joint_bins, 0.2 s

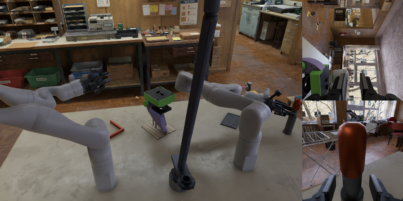R joints 30 89 72 121 -1 31 -105, 249 -680 141, -54 -82 -18, -83 55 1, 53. L joints -102 56 -78 137 -62 42 52, 399 293 369, 58 -82 1, 1 1 100, 23. Camera -644 199 813, 86 -11 -50, -14 -99 -3

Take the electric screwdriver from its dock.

123 130 128 129 128 122 128 157 128 128 128 128 128 128 128 69
